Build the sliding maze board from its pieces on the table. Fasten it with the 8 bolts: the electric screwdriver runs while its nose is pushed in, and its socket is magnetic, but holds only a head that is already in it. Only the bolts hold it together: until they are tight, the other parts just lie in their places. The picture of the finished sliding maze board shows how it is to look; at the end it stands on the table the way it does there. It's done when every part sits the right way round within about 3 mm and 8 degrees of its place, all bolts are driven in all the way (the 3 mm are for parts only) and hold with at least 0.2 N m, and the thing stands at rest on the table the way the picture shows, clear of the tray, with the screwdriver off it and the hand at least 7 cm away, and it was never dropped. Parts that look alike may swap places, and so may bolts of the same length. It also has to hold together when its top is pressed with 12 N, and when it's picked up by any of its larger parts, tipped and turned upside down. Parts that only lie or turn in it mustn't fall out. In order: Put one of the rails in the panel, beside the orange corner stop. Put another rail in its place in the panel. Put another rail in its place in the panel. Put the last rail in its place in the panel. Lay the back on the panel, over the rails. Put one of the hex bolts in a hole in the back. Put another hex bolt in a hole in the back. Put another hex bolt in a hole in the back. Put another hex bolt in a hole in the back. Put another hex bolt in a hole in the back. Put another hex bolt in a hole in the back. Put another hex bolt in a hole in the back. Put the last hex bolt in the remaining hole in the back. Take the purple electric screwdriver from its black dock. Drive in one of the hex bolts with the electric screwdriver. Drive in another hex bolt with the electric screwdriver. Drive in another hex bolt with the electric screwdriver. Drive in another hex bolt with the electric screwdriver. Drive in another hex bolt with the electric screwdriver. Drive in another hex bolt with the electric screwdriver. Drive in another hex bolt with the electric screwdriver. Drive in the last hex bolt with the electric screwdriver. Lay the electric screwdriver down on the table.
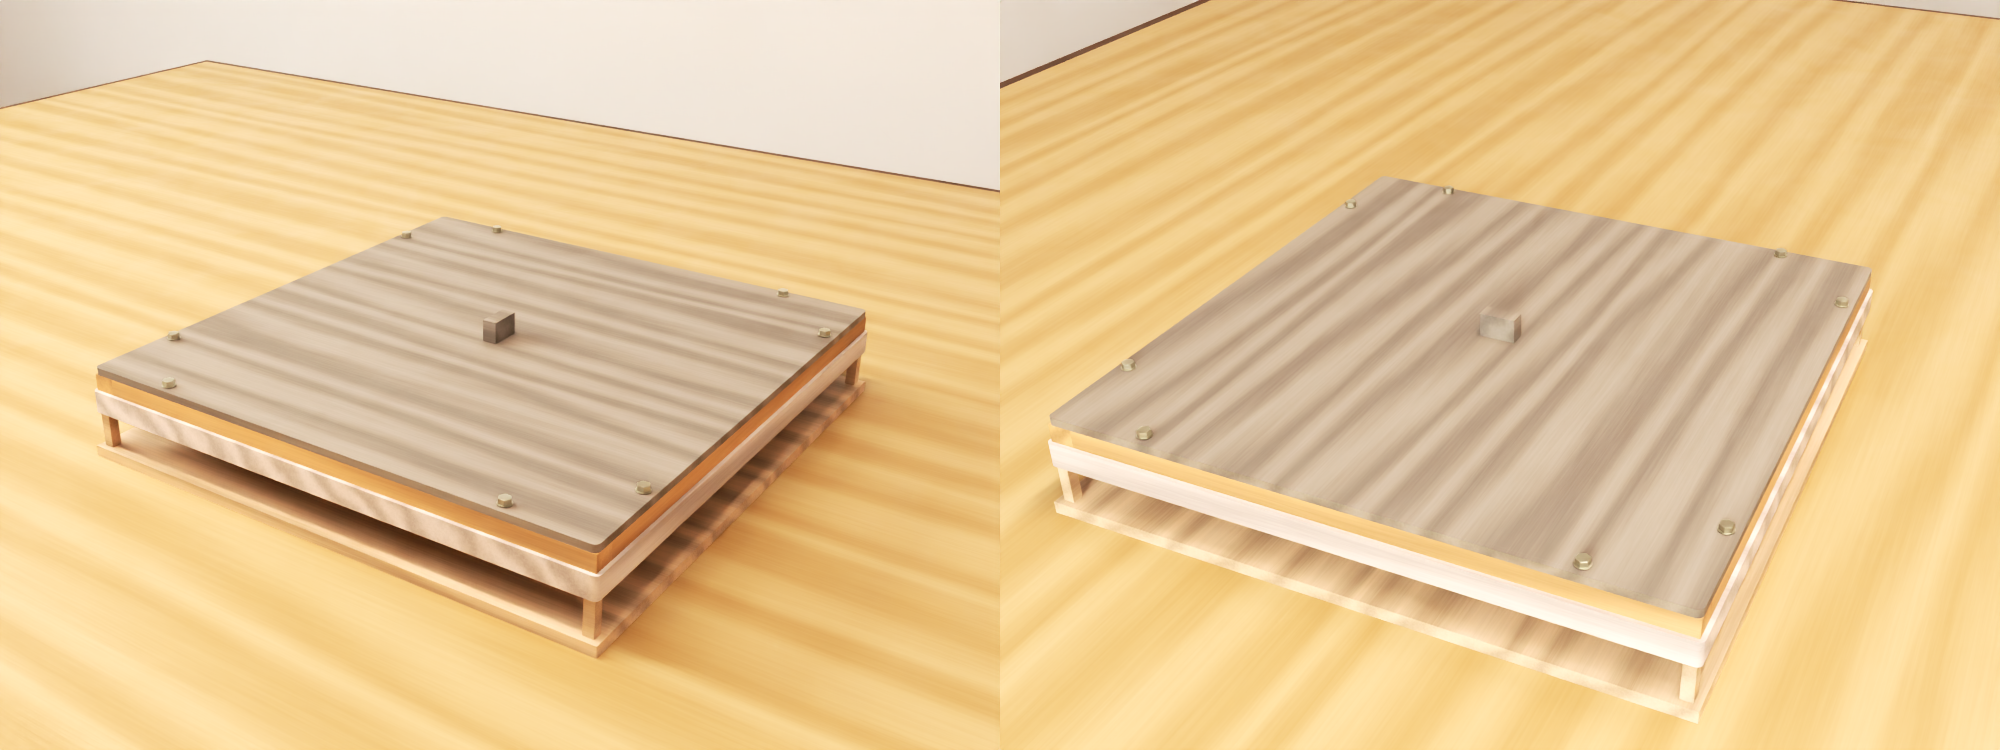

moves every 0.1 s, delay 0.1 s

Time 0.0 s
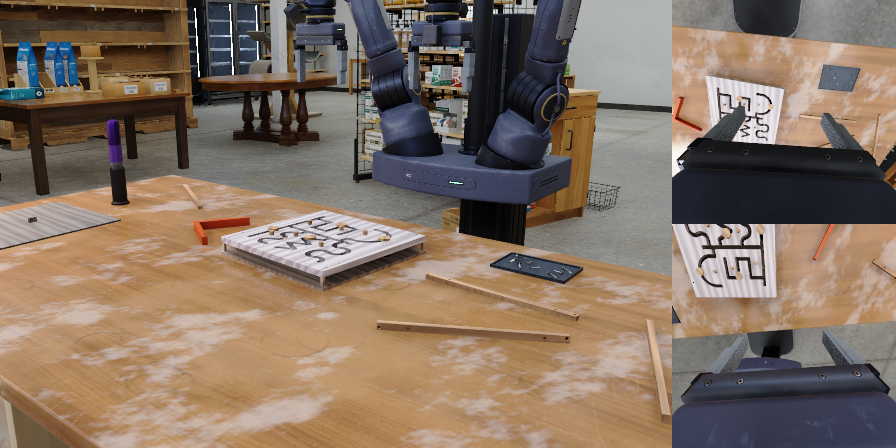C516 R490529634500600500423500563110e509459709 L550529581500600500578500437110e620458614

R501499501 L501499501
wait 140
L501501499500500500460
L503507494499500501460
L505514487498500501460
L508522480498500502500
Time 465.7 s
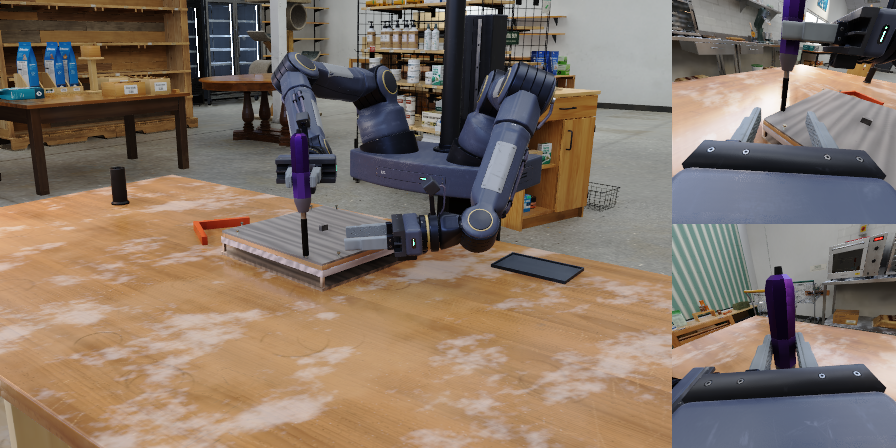C516 R484563526495502400400502505031e474526653 L503590529400509505505499600064e591528572

hold
hold
hold
hold
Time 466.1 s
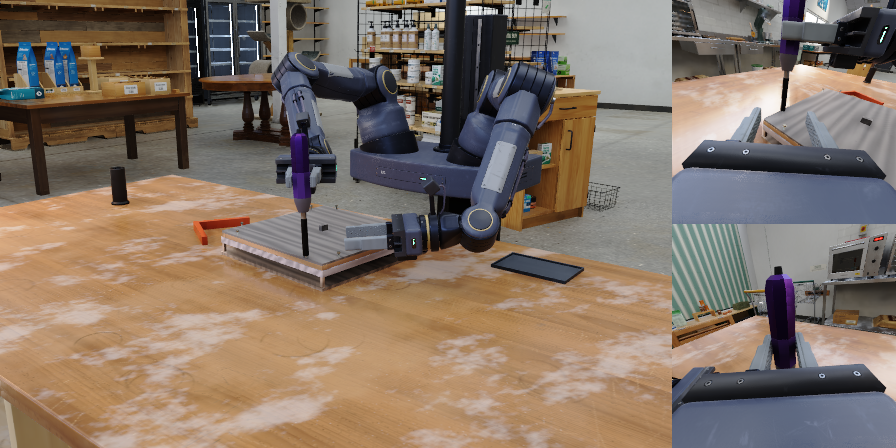C516 R484563526495502400400502505031e474526653 L503590529400509505505499600064e591528572

hold
hold
hold
hold
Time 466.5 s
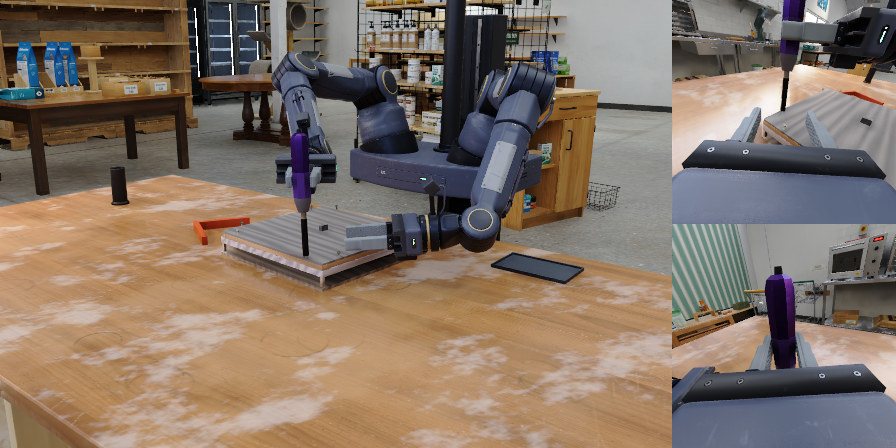C516 R484563526495502400400502505031e474526653 L503590529400509505505499600064e591528572

hold
hold
hold
hold
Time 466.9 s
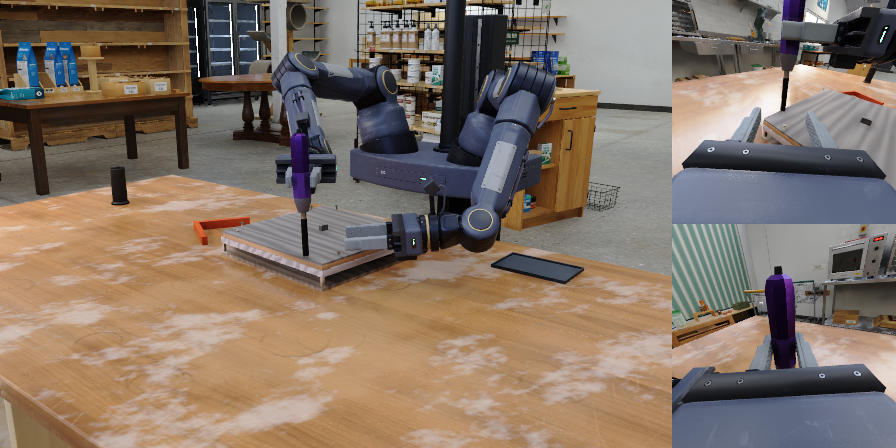C516 R484563526495502400400502505031e474526653 L503590529400509505505499600064e591528572

R499504501
R499506501
hold
R498504502
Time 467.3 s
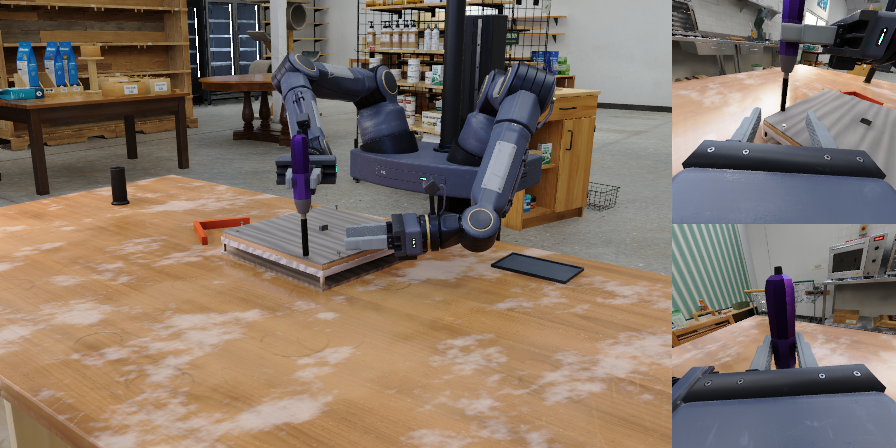C516 R484564526495502400400502505031e474526653 L503590529400509505505499600064e591528572

hold
hold
hold
R499504501
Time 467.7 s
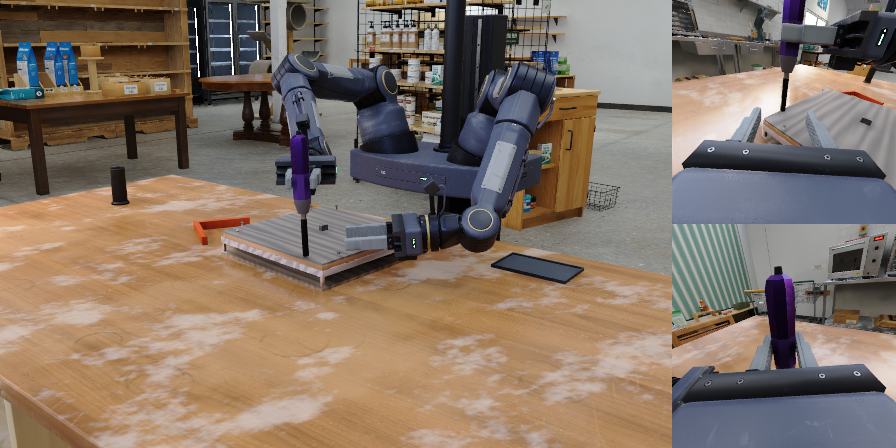C516 R484564526496502400400503504031e474526653 L503590529400509505505499600064e591528572

hold
hold
hold
R499504502
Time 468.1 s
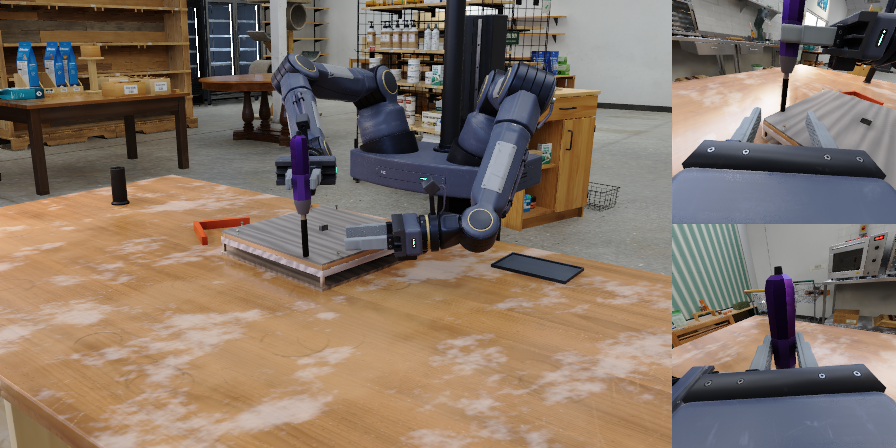C516 R484564526496502400400503505031e474526653 L503590529400509505505499600064e591528572

hold
hold
R498501502
R498499502
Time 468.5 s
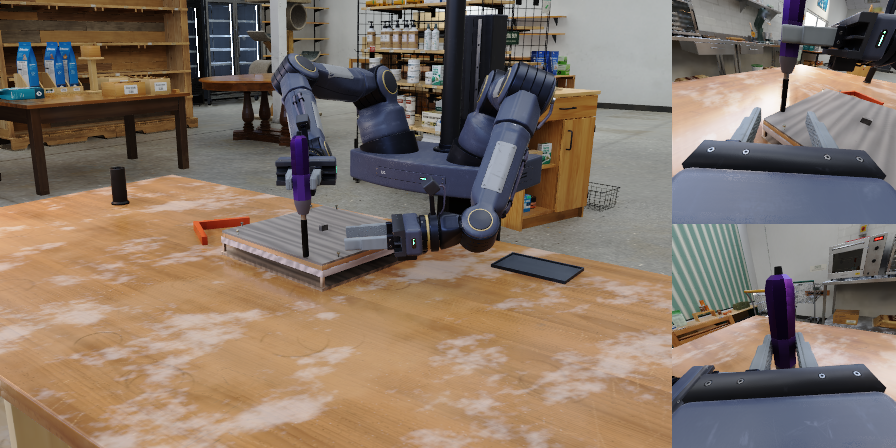C516 R484564526496502400400502504031e474526653 L503590529400509505505499600064e591528572

hold
hold
R499501502
hold
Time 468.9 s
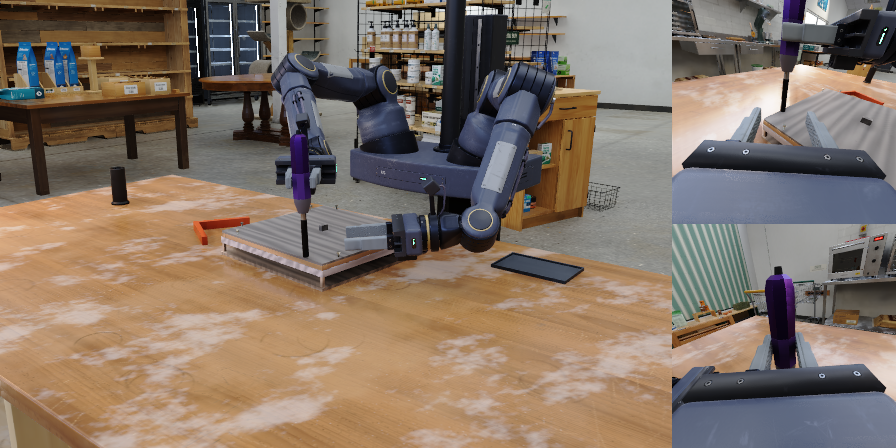C516 R484564526496502400400503505031e474526653 L503590529400509505505499600064e591528572

hold
hold
hold
hold
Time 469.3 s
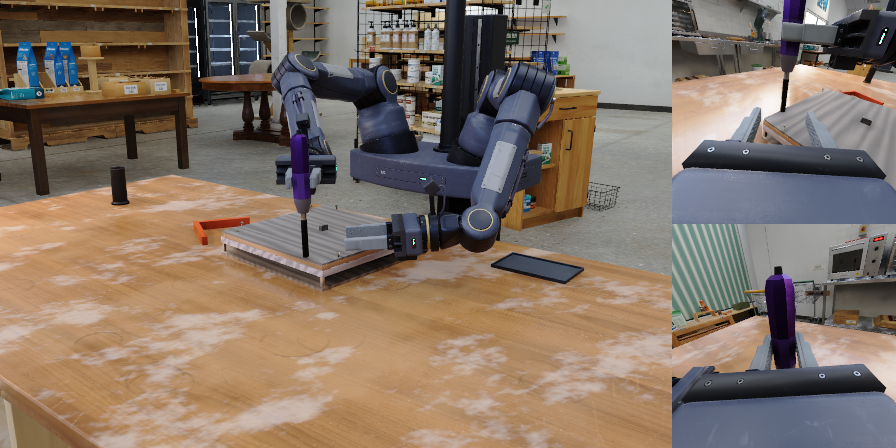C516 R484564526496502400400502505031e474526653 L503590529400509505505499600064e591528572

hold
hold
hold
hold
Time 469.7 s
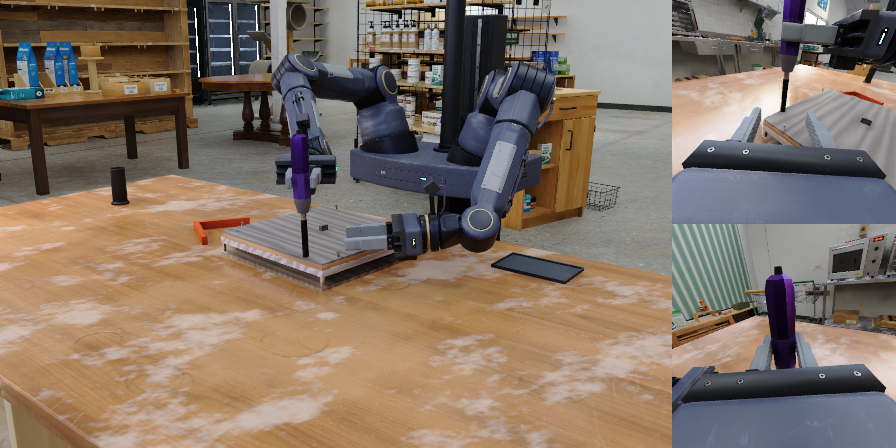C516 R484564526496502400400502505031e474526653 L503590529400509505505499600064e591528572

hold
hold
hold
hold
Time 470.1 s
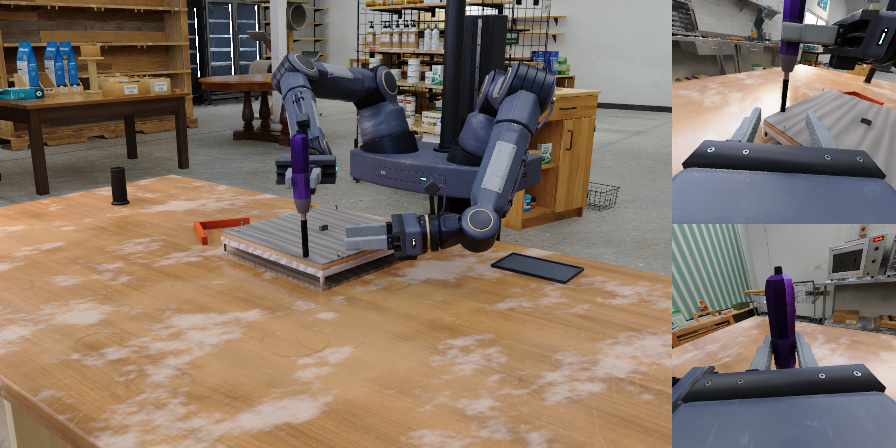C516 R484564526495502400400502505031e474526653 L503590529400509505505499600064e591528572

hold
hold
hold
hold
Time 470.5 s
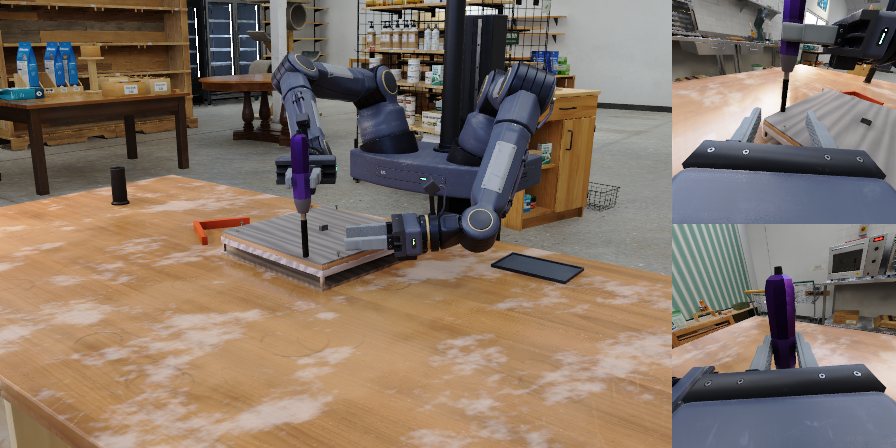C516 R484564526495502400400502505031e474526653 L503590529400509505505499600064e591528572

hold
hold
hold
hold
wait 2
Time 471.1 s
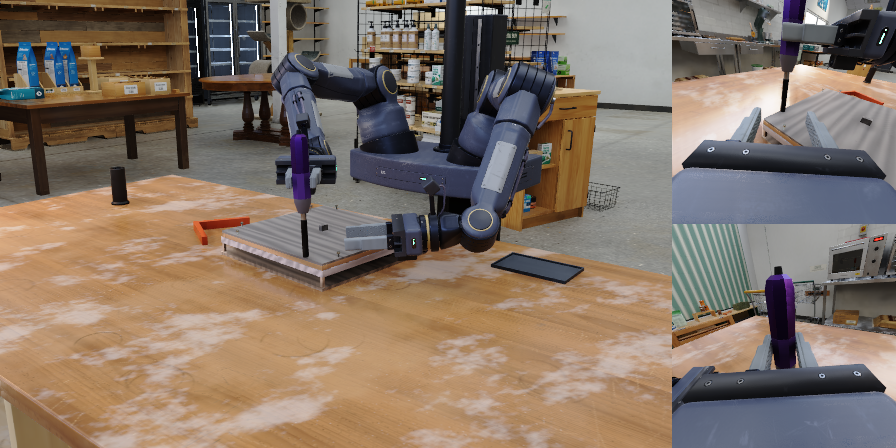C516 R484564526495502400400502505031e474526653 L503590529400509505505499600064e591528572

hold
hold
hold
hold
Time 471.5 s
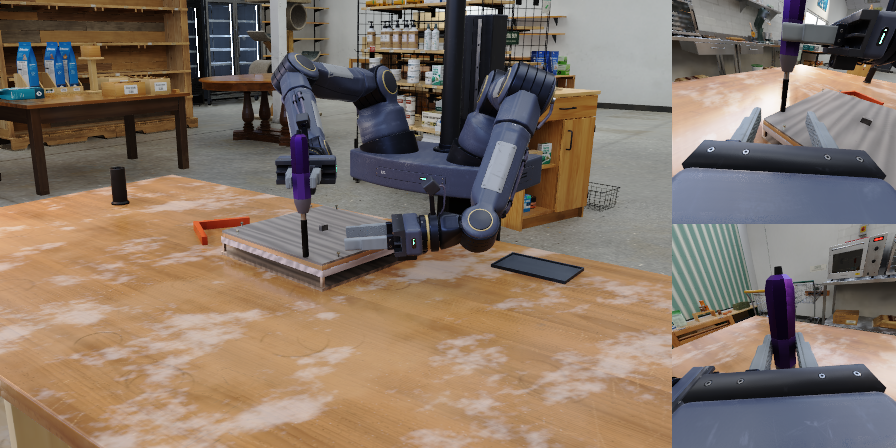C516 R484564526495502400400502505031e474526653 L503590529400509505505499600064e591528572

hold
hold
hold
hold
hold
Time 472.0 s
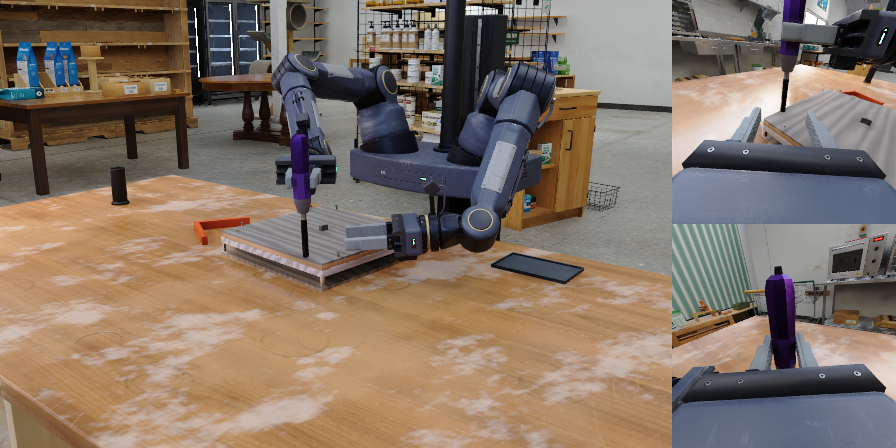C516 R484564526495502400400502505031e474526653 L503590529400509505505499600064e591528572

hold
hold
hold
hold
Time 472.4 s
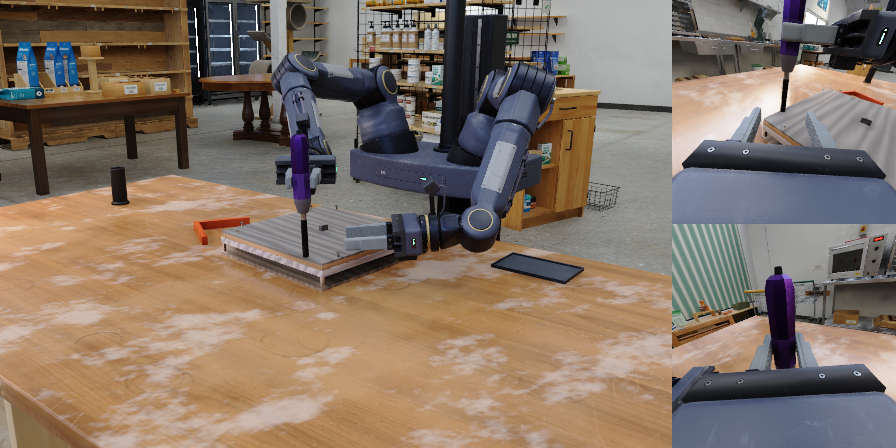C516 R484564526495502400400502505031e474526653 L503590529400509505505499600064e591528572

hold
hold
hold
hold
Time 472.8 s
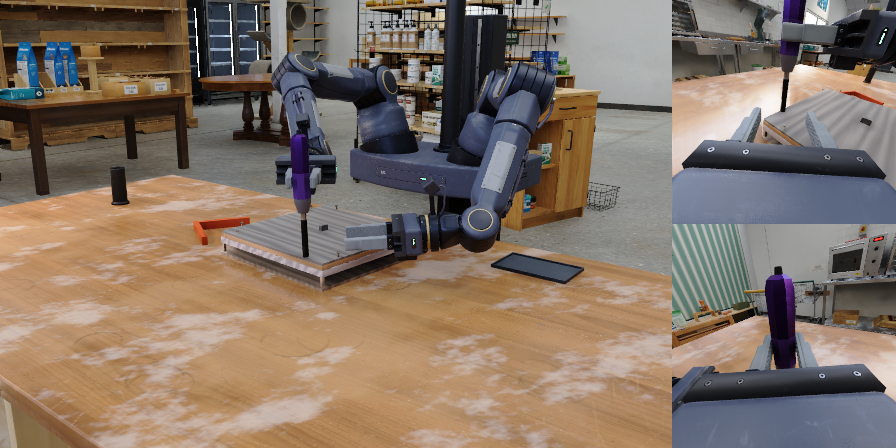C516 R484564526495502400400502505031e474526653 L503590529400509505505499600064e591528572

hold
hold
R499494501 L499493503499501498500
R499485501 L499485505498502496500
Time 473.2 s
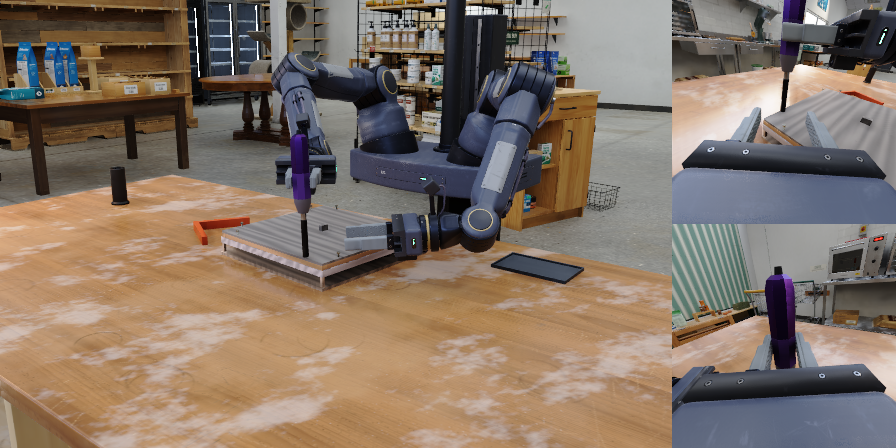C516 R484564526495502400400502505031e474525653 L503590529401509505505499600064e591527572

R500477511500499502500 L500481517496504494500
R504477526500497501500 L500483534495506491500
R508486540499496500500 L500489545494508489500
R511492548499494500500 L502495548493511488500
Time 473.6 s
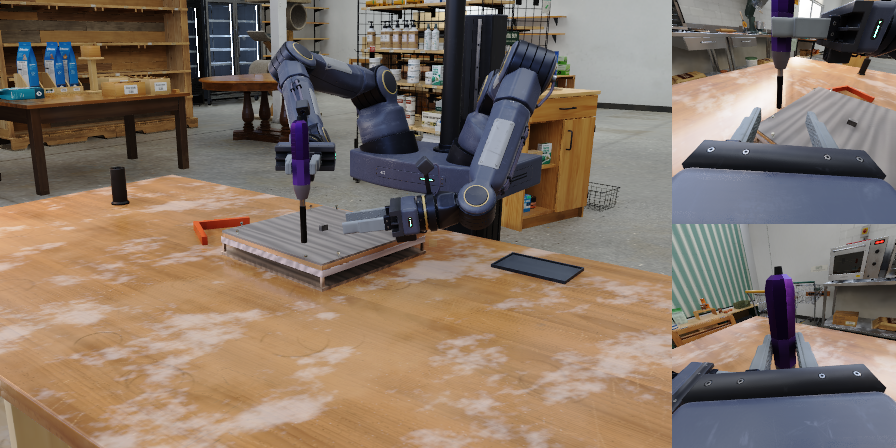C516 R484557534498503400400500502031e469515661 L503583539403520511512504599064e591510576

R512495551499493500500 L502499546494512487500
R511496552499492500500e475489536 L501501545494513487500
R512497553499491499500 L501502545494514488500
R513497554500491499500 L502502544495515489500
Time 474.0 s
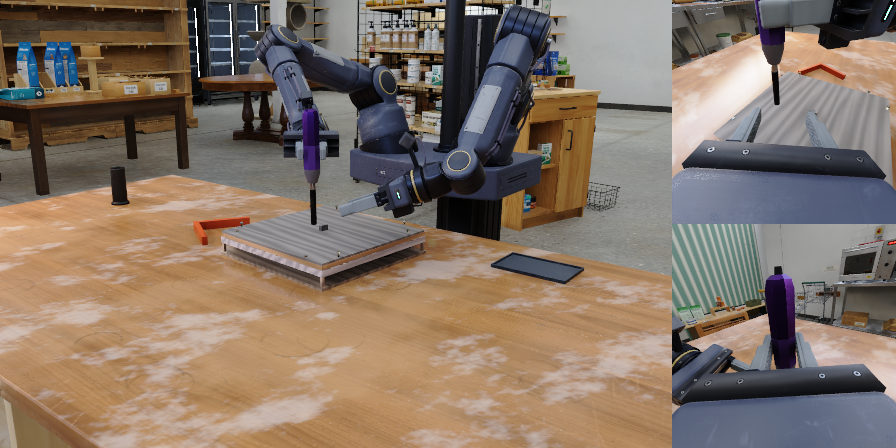C516 R489556556508503400400500492031e459508676 L504583558412540525531510595064e588498583

R514496554499491500500 L502502545496516489500
R512497554499490500500 L502502546496516490500
R511498554499490500500 L501502547497517491500
R511498555499491500500 L502501548498517491500
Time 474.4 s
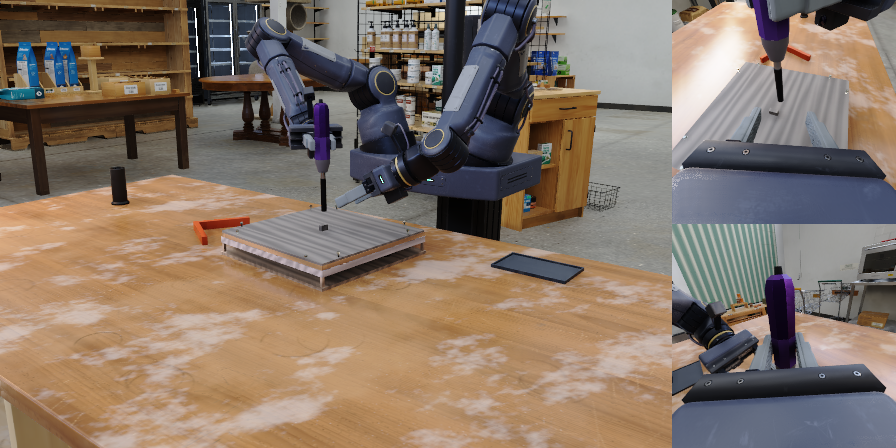C516 R493555579521502402402500479031e453504693 L504584578427554541553509584064e581490589

R512499553499492499500 L503502549499517492500
R511498549500493499500 L503504548500516494500
R511499544500494500500 L503508543501514495500
R510499535499496500500 L502512533501511496500e482503505
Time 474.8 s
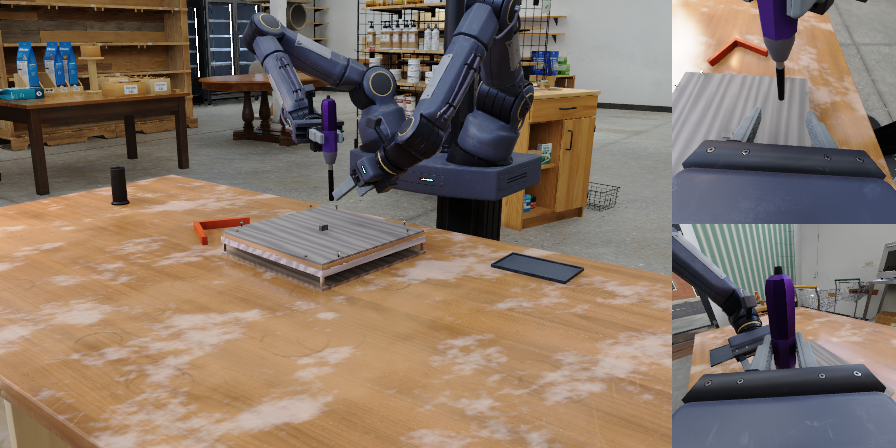C516 R497555601531503405405501469031e450499708 L505586599445562556573503568064e575487594

R508502526499497500500 L502515522501508498500
R505506517 L501515511501505499500
R503505509 L501511503500503499500
R502501503500499499500
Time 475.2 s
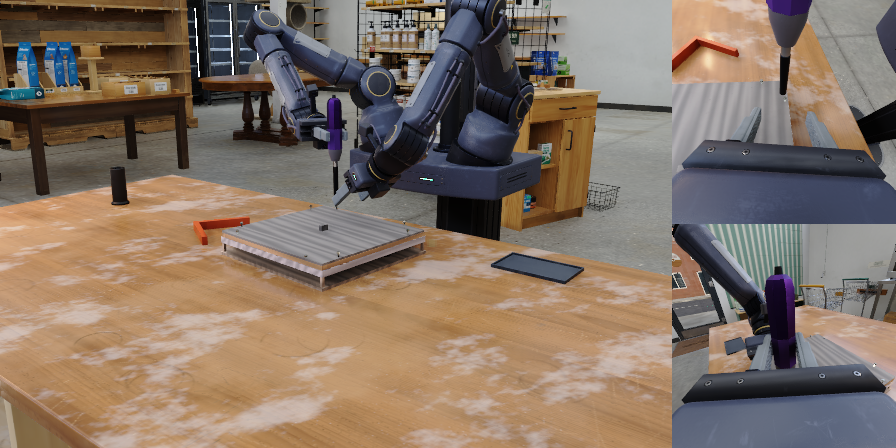C516 R499557611534502406406500466031e449500712 L505592606453563562580500560064e569490594

R502499501 L501500500
hold
hold
hold
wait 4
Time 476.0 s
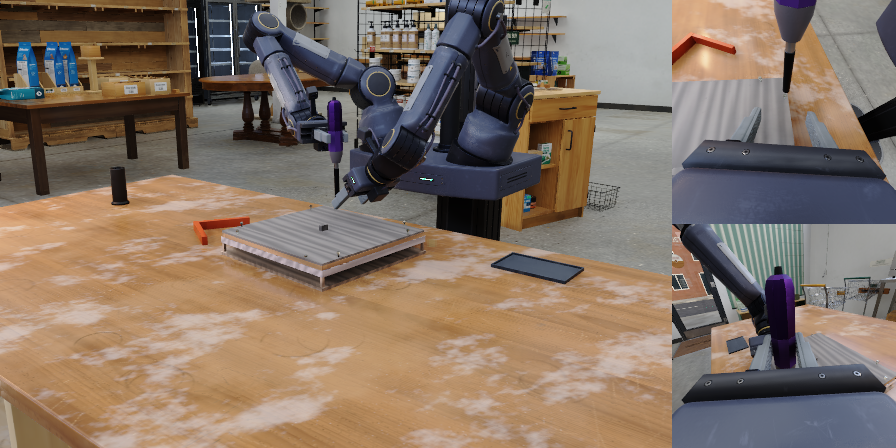C516 R500557612535502406406501465031e449500712 L505593606454563562580500559064e569491594

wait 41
R501500501
R501505501
R501509501
R501508501
R500506502
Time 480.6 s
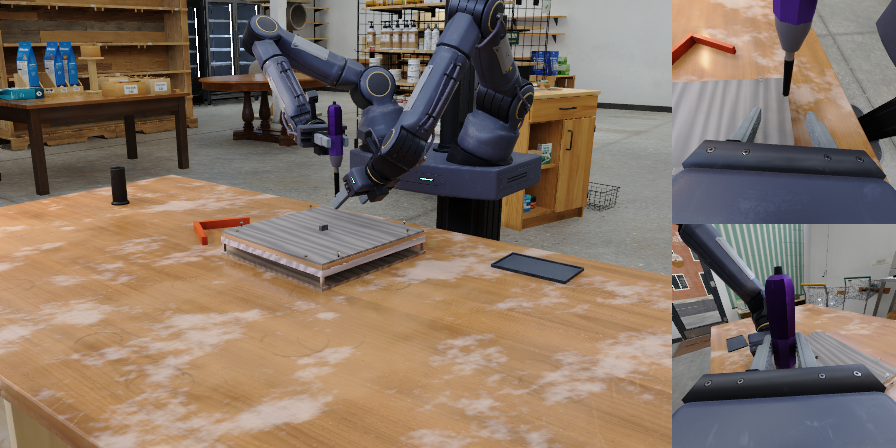C516 R500560612535502406406501465031e448503711 L505593606454563562580500559064e569491594

R501504502
R501502501
hold
hold
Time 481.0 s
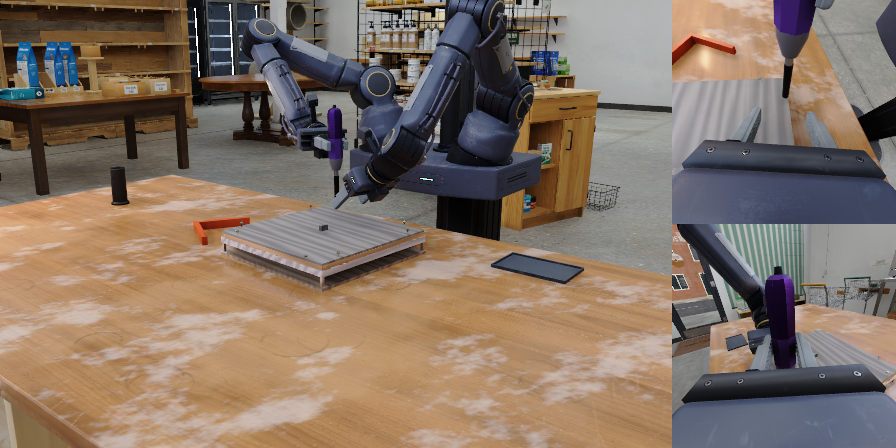C516 R500561612535501406406501465031e447504711 L505593606454563562580500559064e569491594

hold
hold
hold
hold
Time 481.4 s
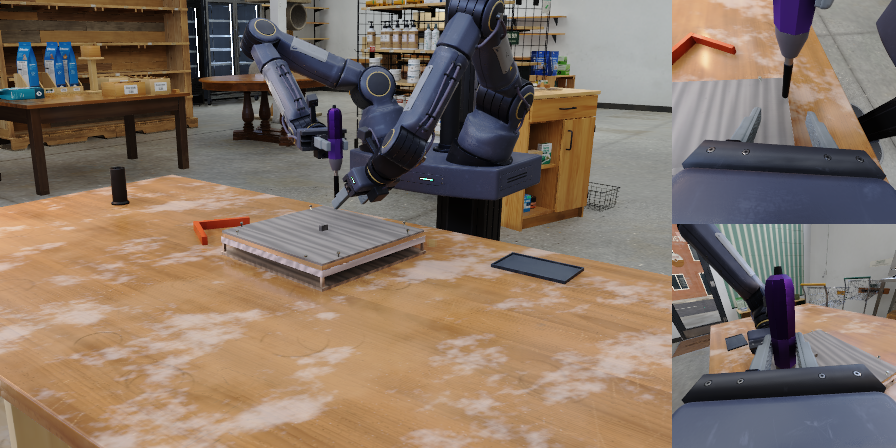C516 R500561612535501406406501465031e448504711 L505593606454563562580500559064e569491594

hold
hold
hold
hold
